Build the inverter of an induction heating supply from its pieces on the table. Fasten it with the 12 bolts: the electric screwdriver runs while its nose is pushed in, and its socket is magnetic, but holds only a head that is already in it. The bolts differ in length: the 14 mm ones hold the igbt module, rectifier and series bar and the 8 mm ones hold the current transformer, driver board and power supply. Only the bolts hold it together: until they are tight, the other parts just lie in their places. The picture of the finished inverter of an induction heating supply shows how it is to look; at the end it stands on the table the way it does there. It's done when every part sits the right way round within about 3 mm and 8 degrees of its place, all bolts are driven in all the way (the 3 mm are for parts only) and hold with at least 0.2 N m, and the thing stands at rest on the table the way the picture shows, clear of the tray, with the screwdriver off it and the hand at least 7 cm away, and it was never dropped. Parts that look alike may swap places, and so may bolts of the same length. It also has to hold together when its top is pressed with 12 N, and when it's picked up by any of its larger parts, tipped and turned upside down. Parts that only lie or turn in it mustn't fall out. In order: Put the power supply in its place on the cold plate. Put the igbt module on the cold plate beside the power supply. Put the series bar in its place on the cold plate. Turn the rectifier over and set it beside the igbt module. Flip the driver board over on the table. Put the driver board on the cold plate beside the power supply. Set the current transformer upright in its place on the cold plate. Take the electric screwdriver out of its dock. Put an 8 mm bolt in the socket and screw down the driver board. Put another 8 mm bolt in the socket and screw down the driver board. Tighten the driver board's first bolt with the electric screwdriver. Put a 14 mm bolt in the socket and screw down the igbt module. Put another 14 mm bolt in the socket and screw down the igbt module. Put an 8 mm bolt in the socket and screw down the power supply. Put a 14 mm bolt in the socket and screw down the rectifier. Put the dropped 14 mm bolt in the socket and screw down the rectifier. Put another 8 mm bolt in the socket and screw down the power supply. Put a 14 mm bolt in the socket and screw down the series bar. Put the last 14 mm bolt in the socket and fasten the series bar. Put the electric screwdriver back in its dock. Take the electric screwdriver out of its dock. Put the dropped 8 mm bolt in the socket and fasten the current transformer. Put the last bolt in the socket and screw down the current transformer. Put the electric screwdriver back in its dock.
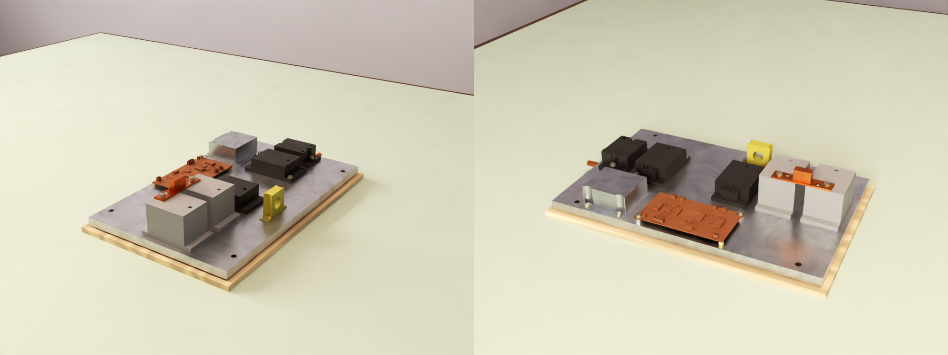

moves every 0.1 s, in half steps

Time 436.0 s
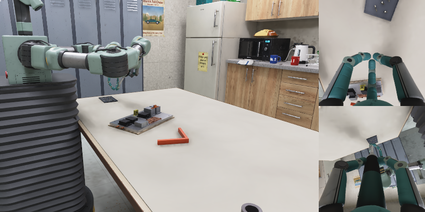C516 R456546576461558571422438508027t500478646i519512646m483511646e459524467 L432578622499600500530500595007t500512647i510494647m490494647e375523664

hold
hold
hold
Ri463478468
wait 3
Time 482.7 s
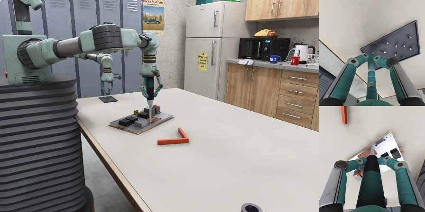C516 R490566524501600501402501518027t500478646i519512646m483511646e455503462 L409598673500600500550500413000t500504646i504499646m495496646e340523680

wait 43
R498498499
R498494499
R498492499
R498488499
hold
R497488500
hold
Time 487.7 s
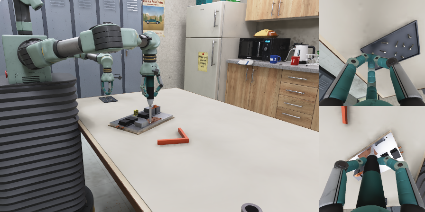C516 R490565524501600501402501518027t500478646i519512646m483511646e455502462 L409598673500600500550500413000t500504646i504499646m495496646e340523680

R497492500
hold
hold
hold
hold
hold
hold
hold
Rt500529483
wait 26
R498498499
hold
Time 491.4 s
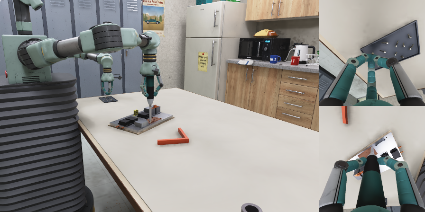C516 R490565524501600501402501518027t500478646i519512646m483511646e455502462 L409598673500600500550500413000t500504646i504499646m495496646e340523680

R498500499
R498500499
R497500500
R497500500
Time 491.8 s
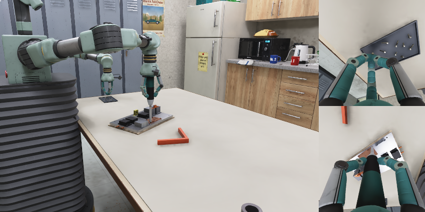C516 R490566524501600501402501518027t500478646i519512646m483511646e455503462 L409598673500600500550500413000t500504646i504499646m495496646e340523680

R497500500
hold
hold
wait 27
Ri463478467
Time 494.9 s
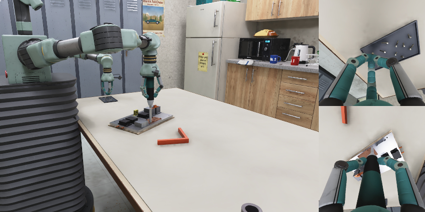C516 R490566524501600501402501518027t500478646i519512646m483511646e455503462 L409598673500600500550500413000t500504646i504499646m495496646e340523680

hold
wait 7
R496496499
R496498499
Ri463477467
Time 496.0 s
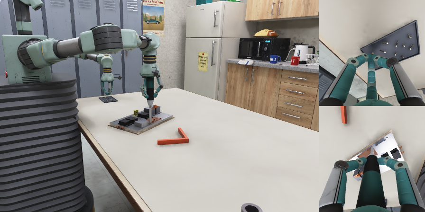C516 R490566524501600501402501518027t500478646i519512646m483511646e455503462 L409598673500600500550500413000t500504646i504499646m495496646e340523680

R496498499
R497500498
R497500500
hold
hold
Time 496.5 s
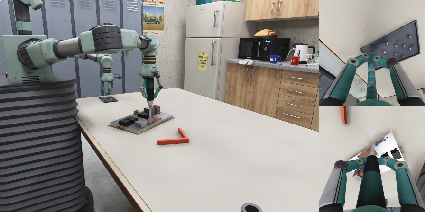C516 R490567524501600501402501518027t500478646i519512646m483510646e455503462 L409598673500600500550500413000t500504646i504499646m495496646e340523680

R498500499
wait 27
Rm534481475
hold
hold
hold
hold
hold
hold
hold
R498498499
R498496499
R498494499
R498492499
hold
hold
hold
R496494499
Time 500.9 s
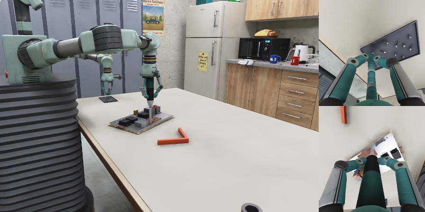C516 R490566524501600501402501518027t500478646i519512646m483511646e455503462 L409598673500600500550500413000t500504646i504499646m495496646e340523680

R496496499
R498498499
R498498499
R498498499
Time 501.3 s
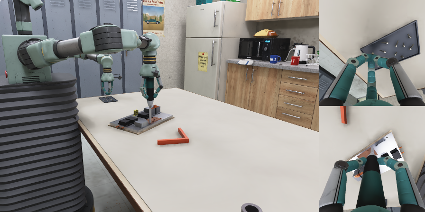C516 R490567524501600501402501518027t500478646i519512646m483511646e455503461 L409598673500600500550500413000t500504646i504499646m495496646e340523680

hold
hold
hold
hold
hold
hold
hold
hold
hold
hold
Ri463476467
hold
hold
hold
hold
hold
hold
hold
hold
hold
hold
Ri463477467
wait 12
R497498500
R497500500
hold
R498504499
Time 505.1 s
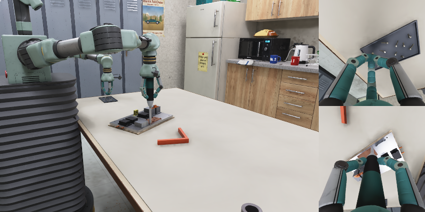C516 R490567524501600501402501518027t500478646i519512646m483511646e455503461 L409598673500600500550500413000t500504646i504499646m495496646e340523680

hold
R498506499
R498506499
hold
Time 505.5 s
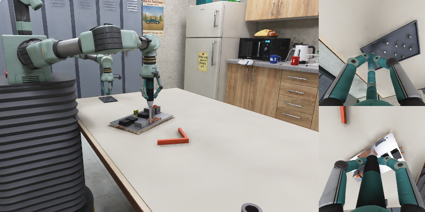C516 R490567524501600501402501518027t500478646i519512646m483511646e455504462 L409598673500600500550500413000t500504646i504499646m495496646e340523680

hold
hold
hold
hold
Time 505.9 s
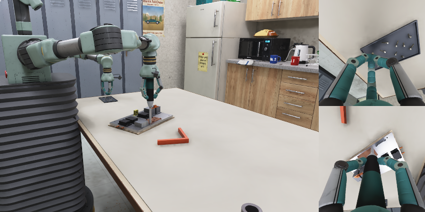C516 R490567524501600501402501518027t500478646i519512646m483511646e455504462 L409598673500600500550500413000t500504646i504499646m495496646e340523680

hold
hold
hold
hold
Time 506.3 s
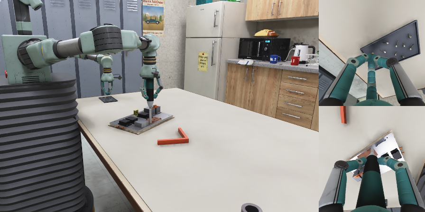C516 R490568524501600501402501518027t500478646i519512646m483511646e455504462 L409598673500600500550500413000t500504646i504499646m495496646e340523680

hold
hold
hold
hold
R497498498 L498494499
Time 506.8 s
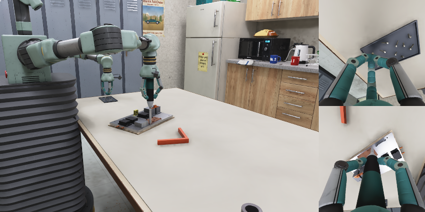C516 R490568524501600501402501518027t500478646i519512646m483511646e455504462 L409598673500600500550500413000t500504646i504499646m495496646e340523680

R497488498 L498488499
R497472498 L501480491498504499500
R498454499 L507472480495508497500
R498438499 L512466465493516493500
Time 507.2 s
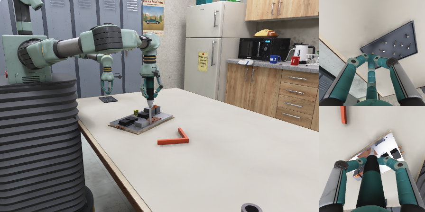C516 R490565524501600501402501518027t500478646i519512646m483511646e455502461 L409596672500600499548499412000t500504646i504499646m495496646e340522680

R496440499 L519460445488524489500
R496454499 L529460427483532486500
L538464407478540482500
L546470393476546478500
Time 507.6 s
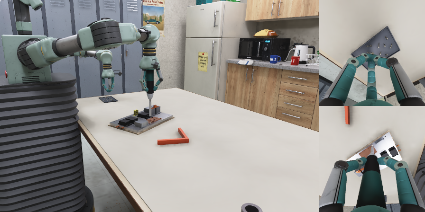C516 R490558524501600501402501518027t500478646i519512646m483511646e454499462 L414591662506599491534489407000t500504646i504499646m495496646e341521680

L550474384474550474500
R497494500 L551476382473552472500
L549476381475552470500
L549476381477550467500
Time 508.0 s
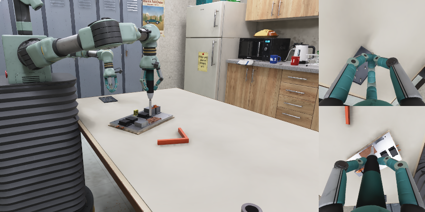C516 R490557524501600501402501518027t500478646i519512646m483511646e454499462 L422587643515595474504473404000t500504646i504499646m495496646e346524679

L549480381478548465500
L549480381479546463500
L549482385480546462500
L544480392482542463500
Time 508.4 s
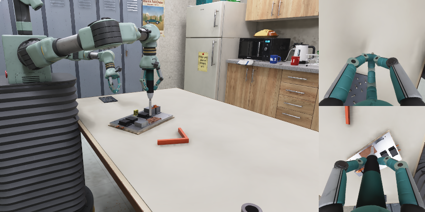C516 R490557524501600501402501518027t500478646i519512646m483511646e454499462 L431584624524588459474465410000t500504646i504499646m495496646e352529676

L539482406485536465500
L530484423488528472500
L520488443491520479500
L512490465493512485500
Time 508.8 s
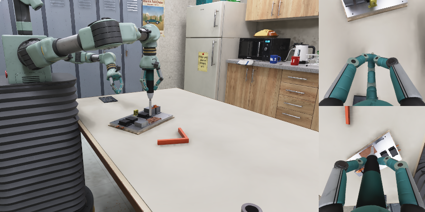C516 R490557524501600501402501518027t500478646i519512646m483511646e454499462 L437582611529581449454465418000t500504646i504499646m495496646e357534673

L505494482
hold
hold
hold
hold
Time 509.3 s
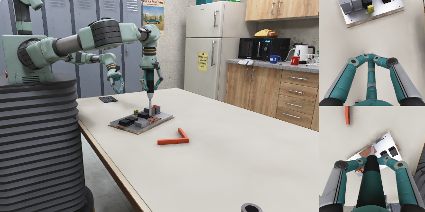C516 R490557524501600501402501518027t500478646i519512646m483511646e454499462 L438581607531578446449465421000t500504646i504499646m495496646e358535673

hold
hold
Rm533480474
hold
hold
hold
hold
hold
hold
hold
Rm534481474
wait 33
R497490500
R496486502
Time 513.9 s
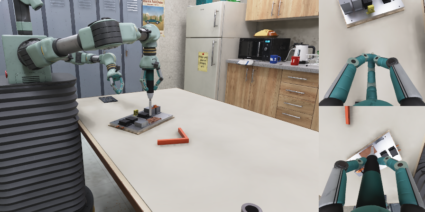C516 R490557524501600501402501518027t500478646i519512646m483511646e454499462 L438581607531578446449465421000t500504646i504499646m495496646e358535673

R491478509503502500500
R486474520506504502500 L496498499501502498500
R475470536509508504500
R463468552513510509500
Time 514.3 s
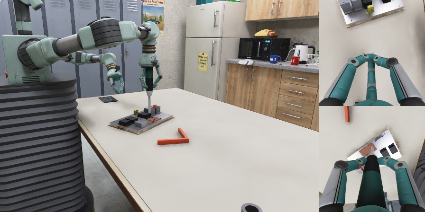C516 R489555526500600503402500519027t500478646i519512646m483511646e454498462 L438581607531578446449466421000t500504646i504499646m495496646e358535673

R449470572518516513500 L497498500500500500500
R441476588521518515500m533480474
R434480598525522517500e515514535
R431484605526522518500
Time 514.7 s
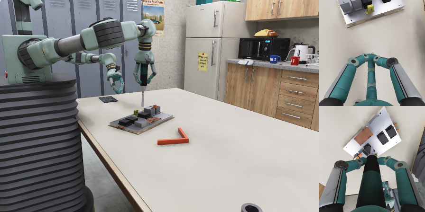C516 R480551539494599514404490528027t500478646i519512646m483510646e456499466 L438581607531578446449466421000t500504646i504499646m495496646e358535673

R430484607527524521500
R426484609527524521500
R426486609527522524500
R426486609527522524500
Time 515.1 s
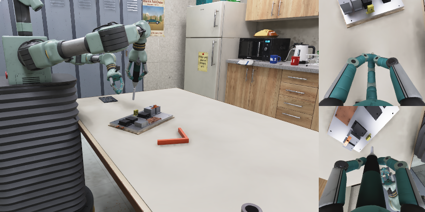C516 R470550555486595527410477536027t500478646i519512646m483510646e459503472 L438581607531578446449466421000t500504646i504499646m495496646e358536673

R428488606526522526500
R429488604524520524500
R436490594521518522500
R444490580518516520500e512524542
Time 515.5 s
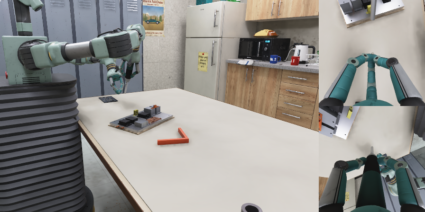C516 R458548574477587543420458542027t500478646i519512646m483510646e461508480 L438581608531578446449466421000t500504646i504499646m495496646e358536673

R457490561513512516500
R468492541511510512500m534481474
R480492525
hold
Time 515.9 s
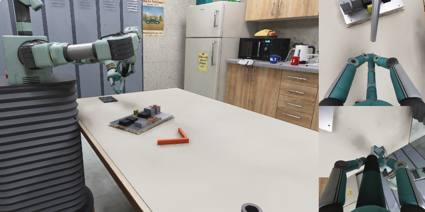C516 R452547583474582550426449544027t500478646i519512646m483510646e462510484 L438581608531578446449466421000t500504646i504499646m495496646e358536673

hold
R497496500 L498496499
hold
hold
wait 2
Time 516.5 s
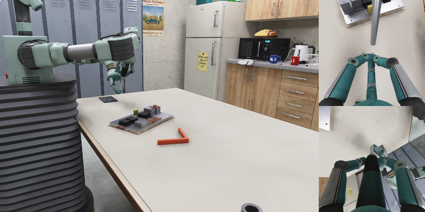C516 R452547584473582551426449544027t500478646i519512646m483510646e463511484 L438581608531578446449466421000t500504646i504499646m495496646e358536673

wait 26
Ri464476467
hold
hold
hold
Ri463477467
hold
hold
hold
hold
hold
hold
hold
hold
hold
L498496499502500501500
